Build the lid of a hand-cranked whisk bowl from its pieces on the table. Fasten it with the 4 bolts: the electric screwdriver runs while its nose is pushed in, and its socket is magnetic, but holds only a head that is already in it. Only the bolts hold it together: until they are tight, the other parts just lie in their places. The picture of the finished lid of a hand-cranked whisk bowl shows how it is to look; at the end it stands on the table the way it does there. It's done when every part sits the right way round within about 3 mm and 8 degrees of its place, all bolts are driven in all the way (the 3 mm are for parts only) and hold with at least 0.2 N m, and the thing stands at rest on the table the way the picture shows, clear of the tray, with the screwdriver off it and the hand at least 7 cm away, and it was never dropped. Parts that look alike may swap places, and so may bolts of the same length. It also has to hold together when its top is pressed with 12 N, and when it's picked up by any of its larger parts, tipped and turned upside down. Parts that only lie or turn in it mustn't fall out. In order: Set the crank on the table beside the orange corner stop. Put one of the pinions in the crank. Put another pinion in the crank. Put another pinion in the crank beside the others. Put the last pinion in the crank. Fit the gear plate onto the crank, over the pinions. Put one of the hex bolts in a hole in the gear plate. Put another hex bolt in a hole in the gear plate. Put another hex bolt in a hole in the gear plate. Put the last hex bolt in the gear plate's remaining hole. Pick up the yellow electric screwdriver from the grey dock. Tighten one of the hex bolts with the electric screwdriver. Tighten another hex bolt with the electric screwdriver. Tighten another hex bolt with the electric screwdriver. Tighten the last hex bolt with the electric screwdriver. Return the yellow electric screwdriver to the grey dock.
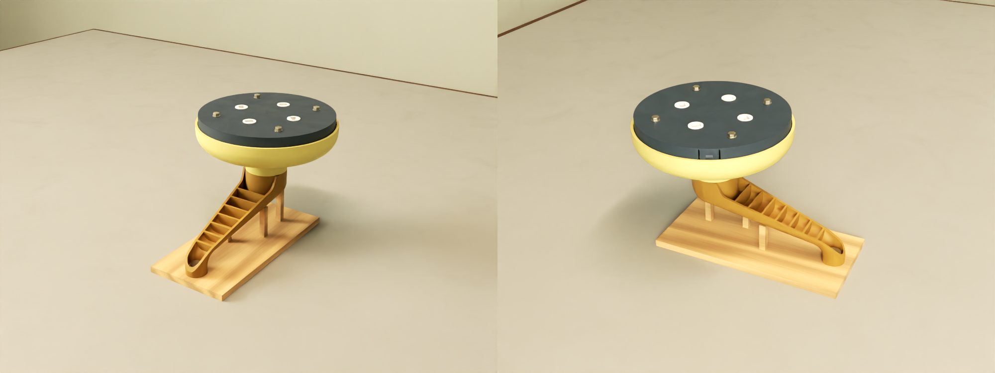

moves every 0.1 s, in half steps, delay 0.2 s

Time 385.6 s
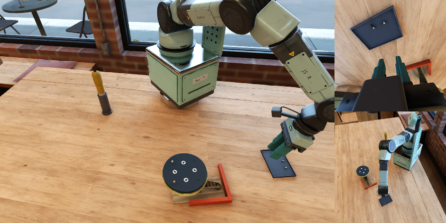C542 R582645358465594505486500401026e547540388

R532520508499462503500
R529524507500466500500
R525526506500474500500
R517526503500480500500
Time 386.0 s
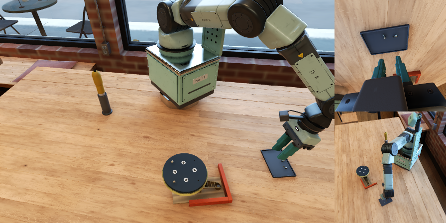C542 R588649360463593496510500401026e554543391

R514524502498486501500
R507520501
R504516500500498500500
hold
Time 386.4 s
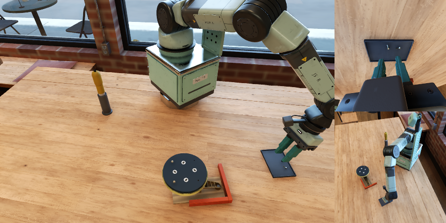C542 R593654361464593489529500404026e557547392

R500502500
hold
hold
hold
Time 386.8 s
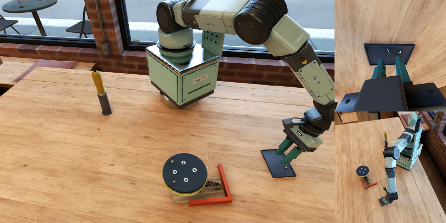C542 R593657361464593489530500405026e558549392

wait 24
R500500500500500500488
R500504500500498500500
R502508499500496500500
R502514499500494500500
R502516499500494500500
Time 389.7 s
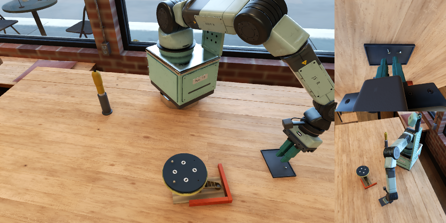C542 R593657361464593489530500405014e558549392

R500514500
R500510500
hold
hold
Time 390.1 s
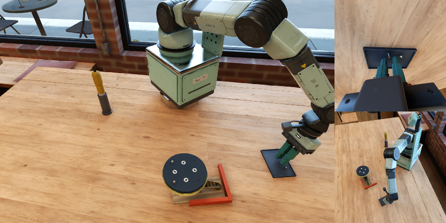C542 R594660361465593488533500406014e559551392

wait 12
R500502500
R500504500
hold
R500502500
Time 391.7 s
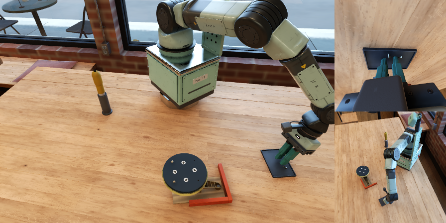C542 R594660361465593487533500406014e559551392

R500502500
R500504500
hold
R500502500
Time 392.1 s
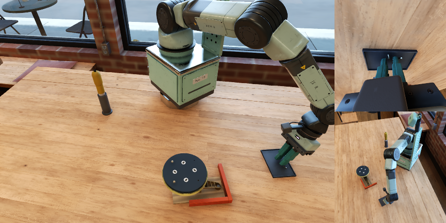C542 R594661361465593487533500406014e559551392

R500502500
R500504500
hold
R500500500
hold
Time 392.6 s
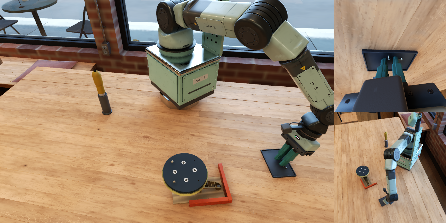C542 R594661361465593487533500406014e559552392

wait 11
R500500500500500500492
hold
hold
hold
hold
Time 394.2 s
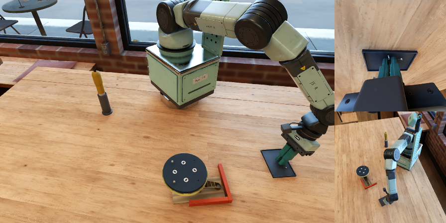C542 R594661361465593487533500406006e559552392

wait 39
R500498500
R500494500
R497486499498500501500
R493476494497500503500
R483468486497498508500
R467460475496496515500
R450454466492494521500
